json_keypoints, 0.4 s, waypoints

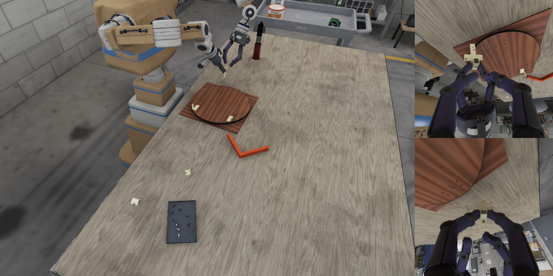R 402 22 117, 20 54 -82, -75 62 22, 7, tips 0 -13 145, 0 11 146. L 432 31 156, -21 -45 -87, 91 -42 -1, 20, tips 0 19 146, 0 -18 146. Base. Camera 765 -1105 824, -25 65 -71, 93 37 1
{"right": {"points": [377.2, -42.6, 215.5, 411.7, 13.6, 114.4, 391.6, 30.2, 120.3], "thumb": [0.0, -12.6, 145.3], "index": [0.0, 10.7, 146.1]}, "left": {"points": [457.7, 84.9, 260.8, 450.9, 22.8, 156.4, 414.1, 39.6, 156.6], "thumb": [0.0, 19.0, 146.0], "index": [0.0, -18.0, 146.3]}, "base": [0.0, 0.0, 0.000]}

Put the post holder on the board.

{"right": {"points": [387.2, -67.4, 220.6, 420.9, -16.2, 116.9, 402.7, -7.8, 117.2], "thumb": [0.0, -2.8, 140.9], "index": [0.0, -4.1, 139.1]}, "left": {"points": [455.2, 82.8, 256.5, 449.4, 20.1, 152.3, 412.4, 37.0, 152.2], "thumb": [0.0, 19.1, 146.0], "index": [0.0, -18.4, 146.4]}, "base": [0.1, 0.1, 0.000]}
